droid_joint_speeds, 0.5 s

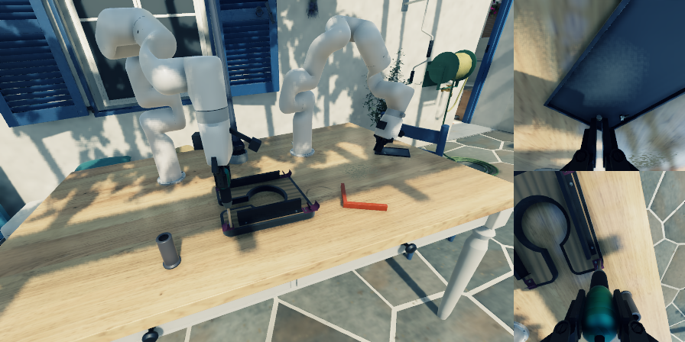R joints 2 9 21 111 -4 61 -45, 529 -138 206, 0 0 -100, 94 -34 0, 36. L joints -11 26 -56 132 34 58 -3, 230 655 32, 0 -34 -94, 100 -1 0, 7. Camera 1072 -184 487, -86 22 -46, 29 95 -8

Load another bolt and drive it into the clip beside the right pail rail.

[0.00, 0.00, 0.00, 0.04, 0.00, -0.04, 0.00, 1.00, 0.00, 0.00, 0.00, 0.00, 0.00, 0.00, 0.00, 0.98]
